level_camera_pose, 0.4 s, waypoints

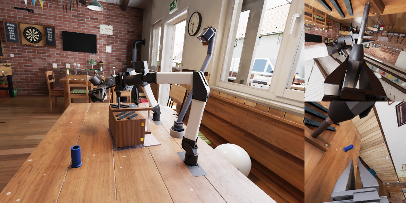R -283 240 921, 6 31 -95, -32 -89 -32, 14. L -192 176 931, -86 22 46, -47 1 -88, 34. Camera 483, 2 24 97, 100 -7 0
R429560480506531405468411468014 L452544483414522546453501412034

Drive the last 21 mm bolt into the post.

L452544483414522547453501412023
